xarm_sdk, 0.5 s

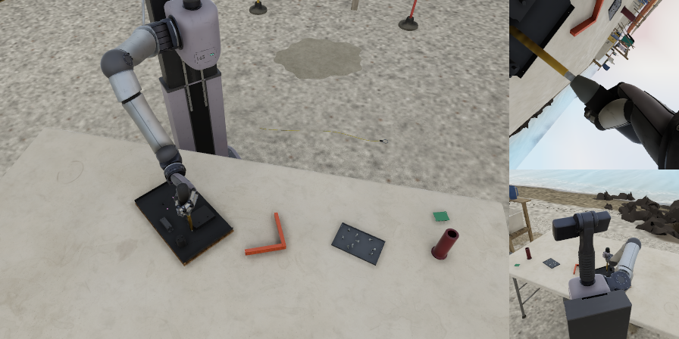R 650 -326 181, 73 -64 -24, 66 75 0, 0, tips 13 36 102, 18 42 103, 4 39 102, -10 39 100. Base. Camera 1331 -441 1125, -58 30 -76, 48 88 -1
arm.set_servo_cartesian([649.6, -325.6, 181.0, 179.4, 75.9, 137.9])
arm.set_gripper_position(0)
arm.move_thumb(13.0, 36.4, 101.7)
arm.move_index(17.9, 42.2, 102.8)
arm.move_middle(4.0, 38.6, 101.6)
arm.move_ring(-9.8, 39.0, 99.6)
base.move(0.0, 0.0, 0.0)

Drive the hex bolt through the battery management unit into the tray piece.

arm.set_servo_cartesian([648.2, -317.7, 179.5, 179.3, 75.7, 137.8])
arm.move_thumb(16.8, 58.6, 90.6)
arm.move_index(16.0, 24.6, 93.3)
arm.move_middle(4.3, 35.3, 99.4)
arm.move_ring(-9.6, 37.7, 99.1)
